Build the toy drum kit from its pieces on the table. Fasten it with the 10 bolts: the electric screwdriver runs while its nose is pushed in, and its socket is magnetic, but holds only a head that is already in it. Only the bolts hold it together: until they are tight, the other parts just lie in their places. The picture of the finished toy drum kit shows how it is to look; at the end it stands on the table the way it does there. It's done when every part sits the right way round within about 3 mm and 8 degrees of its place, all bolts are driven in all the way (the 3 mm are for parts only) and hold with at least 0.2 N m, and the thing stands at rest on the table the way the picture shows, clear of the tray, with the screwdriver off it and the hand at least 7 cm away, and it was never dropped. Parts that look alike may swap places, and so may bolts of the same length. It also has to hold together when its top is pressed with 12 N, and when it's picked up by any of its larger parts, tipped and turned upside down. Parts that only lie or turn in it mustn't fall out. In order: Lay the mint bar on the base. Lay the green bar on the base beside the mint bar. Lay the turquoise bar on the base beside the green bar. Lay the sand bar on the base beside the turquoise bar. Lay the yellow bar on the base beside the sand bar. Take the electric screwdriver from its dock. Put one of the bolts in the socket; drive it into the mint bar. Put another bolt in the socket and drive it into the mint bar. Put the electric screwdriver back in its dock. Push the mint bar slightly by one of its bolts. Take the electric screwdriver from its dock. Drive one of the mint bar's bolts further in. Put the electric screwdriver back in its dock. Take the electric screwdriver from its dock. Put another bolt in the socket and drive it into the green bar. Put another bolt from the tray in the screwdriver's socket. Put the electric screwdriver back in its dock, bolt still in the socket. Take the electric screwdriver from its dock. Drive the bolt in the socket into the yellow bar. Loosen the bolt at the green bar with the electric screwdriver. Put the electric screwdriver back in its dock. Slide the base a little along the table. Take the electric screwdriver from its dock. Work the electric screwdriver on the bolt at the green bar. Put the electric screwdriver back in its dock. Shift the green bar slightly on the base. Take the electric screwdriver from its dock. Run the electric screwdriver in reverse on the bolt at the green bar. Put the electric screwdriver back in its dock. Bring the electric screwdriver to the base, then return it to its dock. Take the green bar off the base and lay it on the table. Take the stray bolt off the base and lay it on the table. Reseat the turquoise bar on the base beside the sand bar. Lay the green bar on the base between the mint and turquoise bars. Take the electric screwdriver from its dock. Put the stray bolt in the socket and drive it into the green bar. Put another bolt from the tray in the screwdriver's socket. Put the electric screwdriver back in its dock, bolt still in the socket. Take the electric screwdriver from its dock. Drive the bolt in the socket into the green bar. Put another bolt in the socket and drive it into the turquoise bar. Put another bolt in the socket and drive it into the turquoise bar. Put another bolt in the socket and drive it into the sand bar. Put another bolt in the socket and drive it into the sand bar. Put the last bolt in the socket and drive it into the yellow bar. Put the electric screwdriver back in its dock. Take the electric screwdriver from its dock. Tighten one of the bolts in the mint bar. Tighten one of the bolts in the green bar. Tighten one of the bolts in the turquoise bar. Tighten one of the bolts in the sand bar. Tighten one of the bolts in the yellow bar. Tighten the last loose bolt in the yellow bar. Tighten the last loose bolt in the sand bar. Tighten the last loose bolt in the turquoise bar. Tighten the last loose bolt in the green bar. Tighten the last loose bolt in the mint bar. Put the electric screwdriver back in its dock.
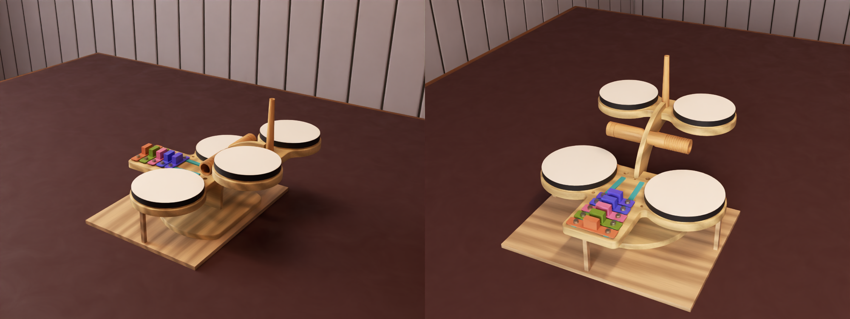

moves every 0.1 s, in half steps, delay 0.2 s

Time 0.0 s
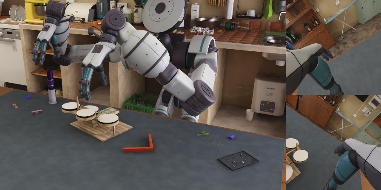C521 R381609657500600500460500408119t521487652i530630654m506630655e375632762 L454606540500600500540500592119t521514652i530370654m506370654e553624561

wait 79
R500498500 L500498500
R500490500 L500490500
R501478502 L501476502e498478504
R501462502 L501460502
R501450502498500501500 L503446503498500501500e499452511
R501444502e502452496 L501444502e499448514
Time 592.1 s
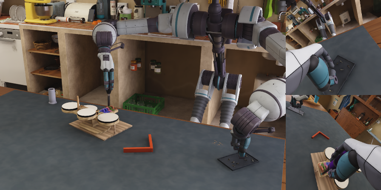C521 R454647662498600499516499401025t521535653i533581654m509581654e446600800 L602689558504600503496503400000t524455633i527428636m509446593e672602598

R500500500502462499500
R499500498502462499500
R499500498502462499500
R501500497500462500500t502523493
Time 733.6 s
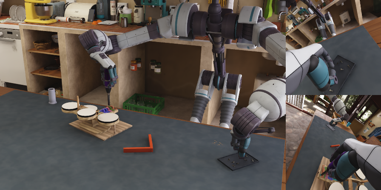C521 R454644662503600497564496423024t521536653i533579654m509581654e448620789 L602689558504600503496503400000t524455633i527428636m509446593e672602598

R502488499498564501500
R503490498497564499500
R503494498497564499500
R503496498498564501500t502521494
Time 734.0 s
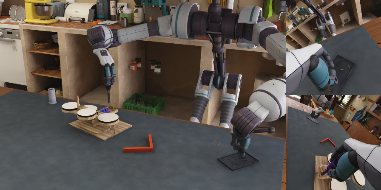C521 R454641662502600497521496402024t521536653i533579654m509581654e447610799 L602689558504600503496503400000t524455633i527428636m509446593e672602598

R504496500498566501500e502486511
R504496500498566501500
R503496498499564503500
R501498494499564503500t501520494
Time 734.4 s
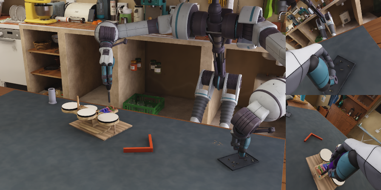C521 R455640662500600496474496404024t522536653i533579654m509581654e448606802 L602688558504600503496503400000t524455633i527428636m509446593e672601599

R501498494499566503500
R501498497501566502500
R501498497501566502500
R501498497501564502500t500520494
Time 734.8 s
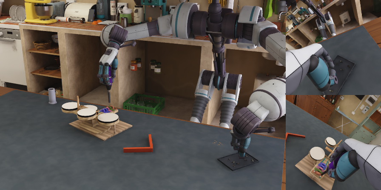C521 R455640661498600496438495422024t522536653i533579654m509581654e448618792 L602689558504600503496503400000t524455633i527428636m509446593e672602599

R501498497503562501500
R502498499504554502500e498526421
R503498498504538502500e489492448
R502496499502522503500e488480472
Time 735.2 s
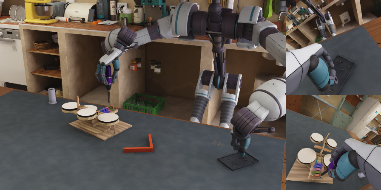C521 R455640661497600497408496461024t522536653i533579654m509581654e449629776 L602689558504600503496503400000t524455633i527428636m509446593e672602599

R501496502501510502500
R499498503
hold
hold
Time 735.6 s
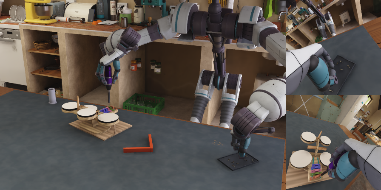C521 R455640661496600498405495471024t522536653i533579654m509581654e447626772 L602689558504600503496503400000t524455633i527428636m509446593e672602598

hold
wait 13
R500502500e497490502
R500506500502500499500t500520494e493484504
R503510501503500501500e493482504
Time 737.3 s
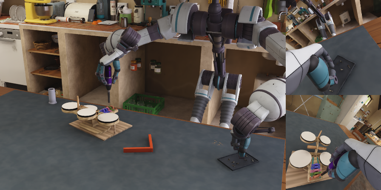C521 R455640661496600498405495470024t522536653i533579654m509581654e447626773 L602689558504600503496503400000t524455633i527428636m509446593e672602599

R503516501e496486505
R503516501
R501512502
R501506502
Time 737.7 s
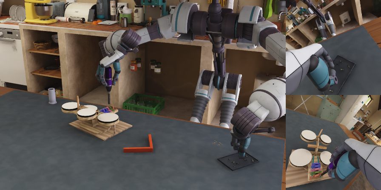C521 R455644661495600500405495470024t522536653i533579654m509581654e446623774 L602689558504600503496503400000t524455633i527428636m509446593e672602599

hold
hold
R500498500
Rt499520494
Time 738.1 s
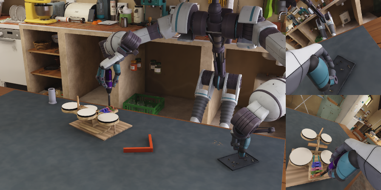C521 R455645661495600499405495470024t522536653i533579654m509581654e446623774 L602689558504600503496503400000t524455633i527428636m509446593e672602599

hold
hold
Rt500520494
hold
hold
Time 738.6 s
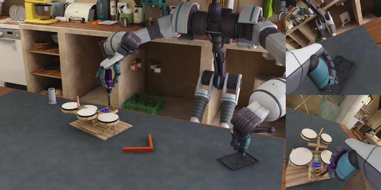C521 R455645661495600499405495470024t521536653i533579654m509581654e446623774 L602689558504600503496503400000t524455633i527428636m509446593e672602599

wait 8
Rt501520494
R500498500
R500500500
hold
R500500500
R500500500
R500500500
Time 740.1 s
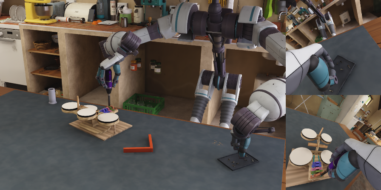C521 R455646661495600499405495470024t522536653i533579654m509581654e446624774 L602689558504600503496503400000t524455633i527428636m509446593e672602599

hold
R500502500500496500500
R500500500500484500500
R501500502502470499500
R499500503500464500500t501521493
R500500504500462500500
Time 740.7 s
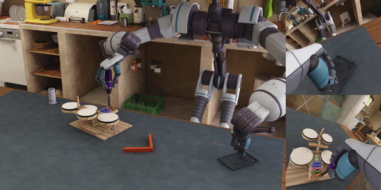C521 R455646661495600500408496460024t522536653i533579654m509581654e446621778 L602689558504600503496503400000t524455633i527428636m509446593e672602599

R502500503499462498500
R501498502499462498500t501522493i498493498m500486494
R498498501499462498500t501523493
R498500501499462498500i498492498
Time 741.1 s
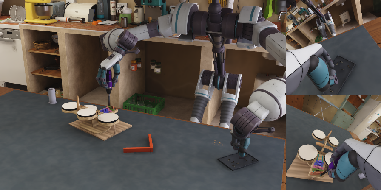C521 R455646661496600499420496440024t522536653i533579654m509581654e445612789 L602689558504600503496503400000t524455633i527428636m509446593e672602599

R500500500497464499500
R503500501497464499500
R501500502499462498500
R501498502499462498500
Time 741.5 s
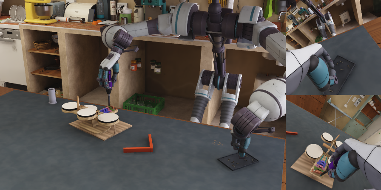C521 R455646661496600497442496419024t522536653i533579654m509581654e445602797 L602689558504600503496503400000t524455633i527428636m509446593e672602599

R499500503499462498500
R499500503499462498500
R498500504499462498500
R497500502499462498500
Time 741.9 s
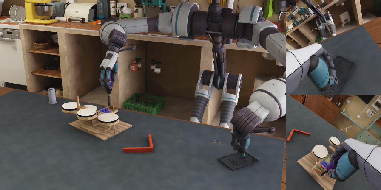C521 R455646662497600497463496407024t522536653i533579654m509581654e446593802 L602689558504600503496503400000t524455633i527428636m509446593e672602599

R498498501499462498500
R497500499500464500500
R499500498500464500500
R500500500499462498500t500523493
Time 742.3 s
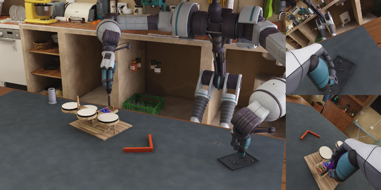C521 R455646662498600496492496400024t522536653i533579654m509581654e446588804 L602689558504600503496503400000t524455633i527428636m509446593e672602599

R498498501499462498500
R498498501502464499500
R498498501502464499500i499493498
R498500501500462500500
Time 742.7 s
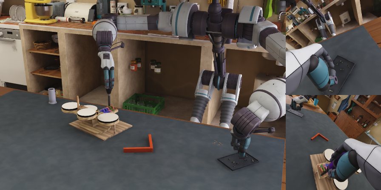C521 R455646662499600495516495401024t522536653i533579654m509581654e446591803 L602689558504600503496503400000t524455633i527428636m509446593e672602599

R498502501500462500500
R500500500500464500500
R500500500502464499500t501522493
R500502500502464499500
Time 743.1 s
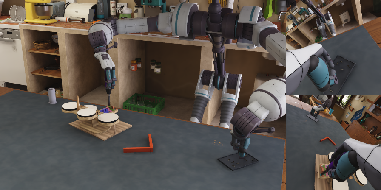C521 R454646662501600495542495409024t522536653i533579654m510581654e445599799 L602689558504600503496503400000t524455633i527428636m509446593e672601599

R498502501502462499500
R498500501500462500500
R497500499501464502500t501523493
R499500498503468501500
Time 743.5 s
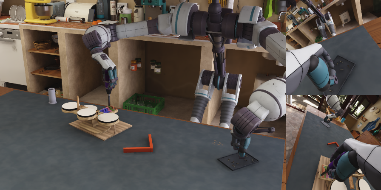C521 R454646663502600495565495424024t522536653i533579654m510581654e445608792 L602689558504600503496503400000t524455633i527428636m509446593e672602599

R500502500503480501500
hold
hold
R500502500502500499500
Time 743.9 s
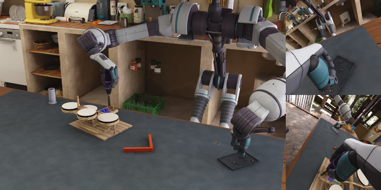C521 R454646662502600496578495437024t522536653i533579654m510581654e445613786 L602689558504600503496503400000t524455633i527428636m509446593e672601598

R500502500
hold
Re524582478
hold
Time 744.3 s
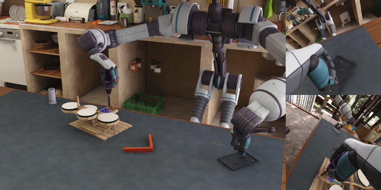C521 R454646663503600496578496438024t522536653i533579654m510581654e445613786 L602689558504600503496503400000t524455633i527428636m509446593e672602599

hold
Ri499492498
hold
hold
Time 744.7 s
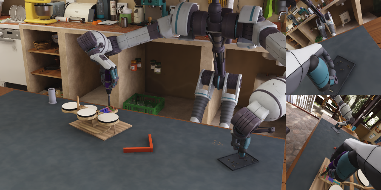C521 R454646663503600496578495438024t522536653i533579654m510581654e448623783 L602689558504600503496503400000t524455633i527428636m509446593e672601599

hold
hold
hold
hold
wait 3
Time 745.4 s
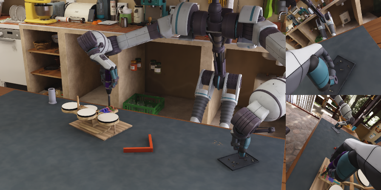C521 R454646663503600496578496437024t522536653i533579654m510581654e448623783 L602689558504600503496503400000t524455633i527428636m509446593e672601599

hold
hold
hold
hold
hold
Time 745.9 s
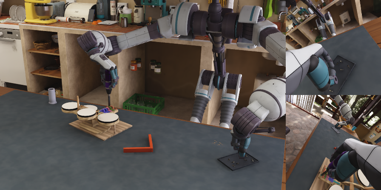C521 R454646663503600496578496437024t522536653i533579654m510581654e448623783 L602689558504600503496503400000t524455633i527428636m509446593e672601599

hold
hold
hold
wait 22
Rt502523493
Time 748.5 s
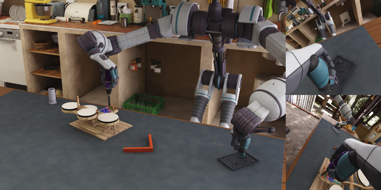C521 R454646663503600496578496437024t522536653i533579654m510581654e448623783 L602689558504600503496503400000t524455633i527428636m509446593e672601599

hold
hold
Rt501523493
hold
hold
